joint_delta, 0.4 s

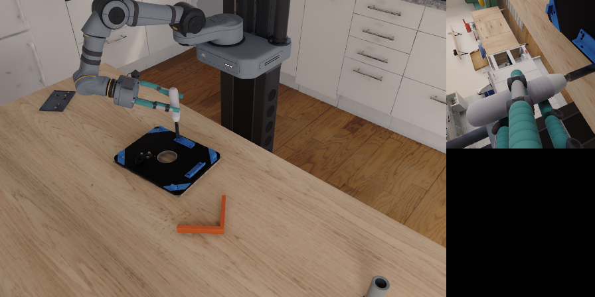R joints 18 -8 64 93 2 112 -142, 417 102 922, -62 74 -27, 54 14 -83, 45. Torso joints 731. Base. Camera 1131 963 1651, -57 -52 -64, -67 74 0

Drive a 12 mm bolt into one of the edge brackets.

R499501508494500497499486 B500500500
